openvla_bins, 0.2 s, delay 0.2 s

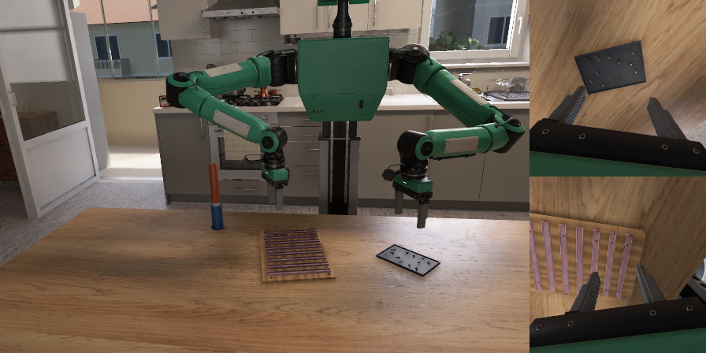R 34 85 1248, 4 95 32, -35 -29 89, 52. L 410 114 1102, 4 95 32, -30 -29 91, 90. Base. Camera 606, -4 -95 -32

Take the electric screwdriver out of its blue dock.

112 96 125 126 83 113 122 123 132 126 129 130 127 208 128 128 128
